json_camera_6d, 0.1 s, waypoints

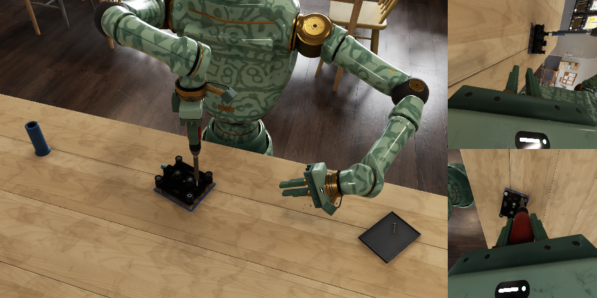R -71 -38 941, -1 70 71, -3 71 -70, 34. L 170 109 1066, -84 15 52, -36 -87 -33, 16. Base. Camera 917, 2 -71 -71
{"right": {"position": [-0.071, -0.038, 0.941], "rotation": [1.000, 0.026, -0.010, -0.025, 0.712, -0.701], "gripper": 0.034}, "left": {"position": [0.170, 0.109, 1.066], "rotation": [-0.402, 0.466, -0.788, -0.357, -0.872, -0.334], "gripper": 0.016}, "base": [0.000, 0.000, 0.000]}

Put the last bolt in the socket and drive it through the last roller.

{"right": {"position": [-0.091, -0.020, 0.944], "rotation": [0.979, -0.138, 0.151, 0.204, 0.695, -0.689], "gripper": 0.000}, "left": {"position": [0.220, 0.117, 1.060], "rotation": [-0.130, 0.832, -0.539, -0.643, -0.485, -0.593], "gripper": 0.015}, "base": [0.000, 0.000, 0.000]}
